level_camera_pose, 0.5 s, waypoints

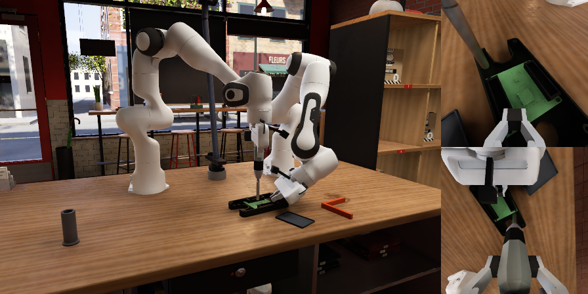R 138 219 1058, 0 100 0, 4 0 -100, 34. L 208 410 1104, -81 58 -3, -3 1 100, 0. Camera 451, 0 18 98, 100 0 0
R535555514500600500504500400034 L552603526419558497497501600000

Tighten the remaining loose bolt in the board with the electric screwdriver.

R535558514501600500504500400000 L552604526419558497497500600000
